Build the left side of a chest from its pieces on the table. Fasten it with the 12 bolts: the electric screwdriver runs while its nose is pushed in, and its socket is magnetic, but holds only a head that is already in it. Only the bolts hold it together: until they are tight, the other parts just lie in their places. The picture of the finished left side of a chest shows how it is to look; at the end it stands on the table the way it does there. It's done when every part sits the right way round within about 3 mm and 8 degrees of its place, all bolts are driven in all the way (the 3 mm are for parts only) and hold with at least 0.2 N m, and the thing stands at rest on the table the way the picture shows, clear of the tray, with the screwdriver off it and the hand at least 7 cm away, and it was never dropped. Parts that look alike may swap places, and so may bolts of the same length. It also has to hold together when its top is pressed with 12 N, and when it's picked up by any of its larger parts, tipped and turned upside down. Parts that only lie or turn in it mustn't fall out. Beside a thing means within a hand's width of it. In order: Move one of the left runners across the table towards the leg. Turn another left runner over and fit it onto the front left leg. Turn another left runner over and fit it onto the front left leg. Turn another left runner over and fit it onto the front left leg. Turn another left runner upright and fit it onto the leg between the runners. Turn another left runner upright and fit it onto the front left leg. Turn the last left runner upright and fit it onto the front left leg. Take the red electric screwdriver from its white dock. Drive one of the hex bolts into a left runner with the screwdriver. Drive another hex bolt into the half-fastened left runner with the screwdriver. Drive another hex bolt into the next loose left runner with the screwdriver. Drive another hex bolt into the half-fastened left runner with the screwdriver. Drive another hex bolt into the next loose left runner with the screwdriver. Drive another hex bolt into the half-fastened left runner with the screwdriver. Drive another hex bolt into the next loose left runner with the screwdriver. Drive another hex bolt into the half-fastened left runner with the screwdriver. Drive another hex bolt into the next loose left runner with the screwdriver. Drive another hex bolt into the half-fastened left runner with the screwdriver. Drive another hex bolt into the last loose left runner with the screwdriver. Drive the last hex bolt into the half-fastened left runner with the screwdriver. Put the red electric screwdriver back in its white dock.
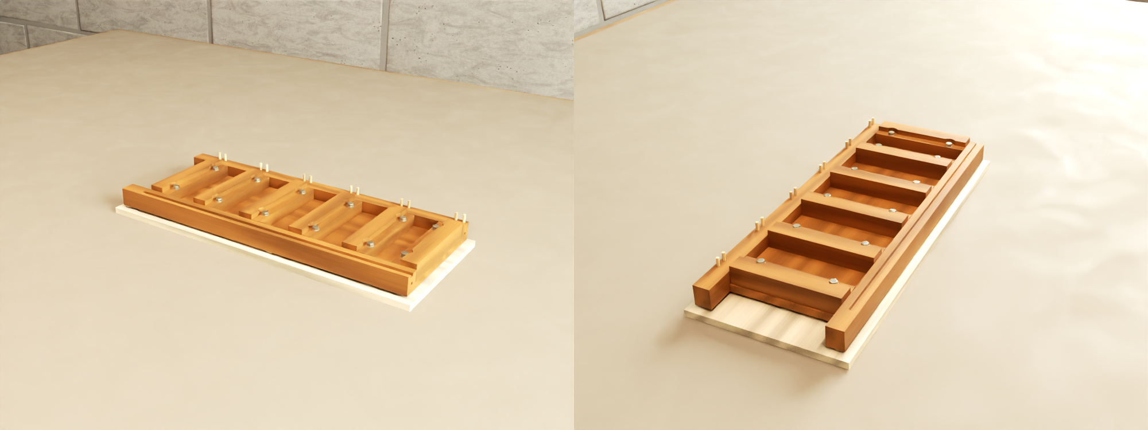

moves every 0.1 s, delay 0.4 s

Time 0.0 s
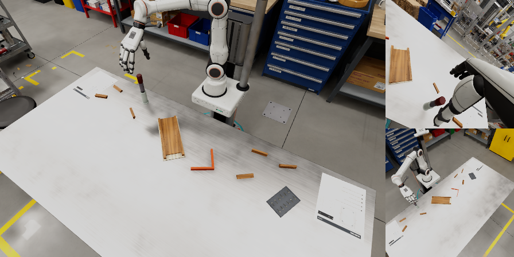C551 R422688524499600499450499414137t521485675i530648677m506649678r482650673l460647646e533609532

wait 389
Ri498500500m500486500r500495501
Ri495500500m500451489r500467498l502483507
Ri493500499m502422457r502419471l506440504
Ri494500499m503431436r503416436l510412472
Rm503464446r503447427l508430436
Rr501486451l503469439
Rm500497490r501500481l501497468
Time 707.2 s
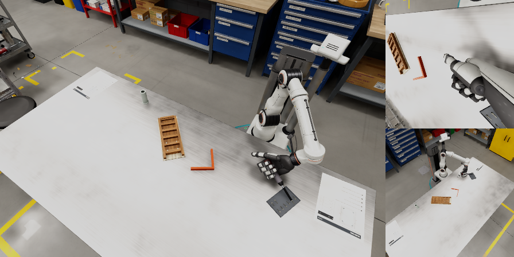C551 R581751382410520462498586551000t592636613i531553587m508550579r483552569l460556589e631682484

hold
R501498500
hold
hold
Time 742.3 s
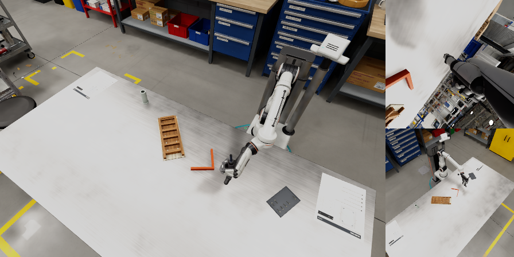C551 R527736381403522509499532405000t592636613i531553587m508550578r483552569l460556588e631681494

R534511472487501486500
R536512471487501485500
R537511472488501485500
R538510471488502485500
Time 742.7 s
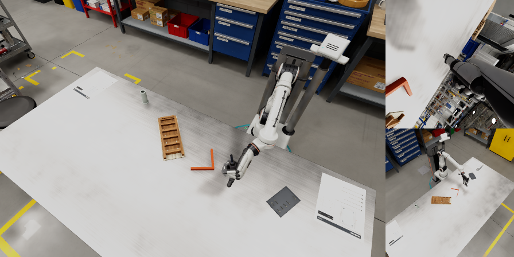C551 R532739377405529507500526403000t592636613i531553587m508550578r483552569l460556588e631681494

R540510472489502485500
R541510473489502484500
R541510474489502484500
R541509474490502484500
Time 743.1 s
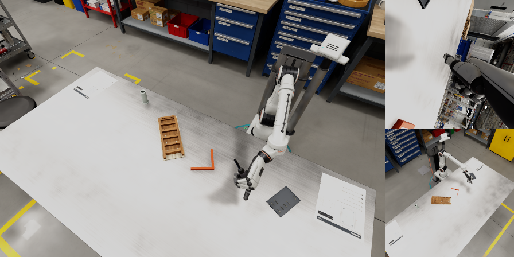C551 R548745363413549502501507400000t592636613i531553587m508550578r483552569l460556588e629681490

R541508475492501486500
R541505476493500488500
R540504475494498490500
R540502474495497492500
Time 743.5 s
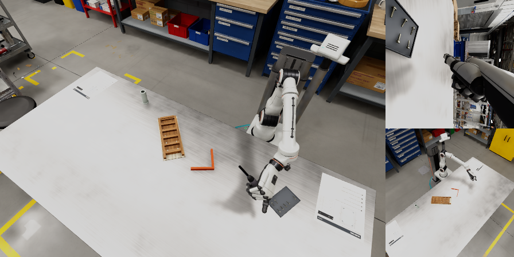C551 R567752350426567496496490401000t592636613i531553587m508550578r483552569l460556588e629682484

R541502473495497492500
R542501472495497492500
R542500472496497492500
R541499472496497492500
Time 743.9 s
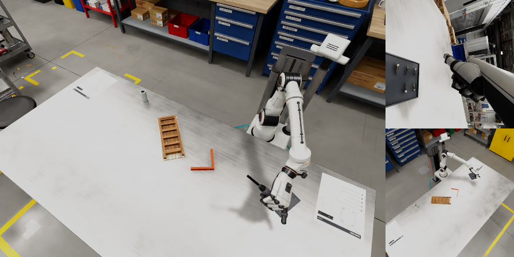C551 R586755337438578489494481402000t592636613i531553587m508550578r483552569l460556588e629683478

R540498473495498492500
R542498473495498492500
R543498473495498492500
R541498474495499492500
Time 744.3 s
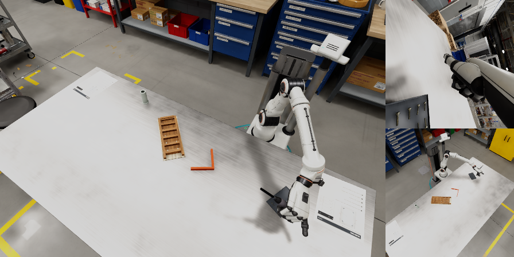C551 R605757324448583482495476403000t592636613i531553587m508550578r483552569l460556588e631685469

R541498474495499491500
R541498476494500490500
R532499484495503487500
R524500490495506484500
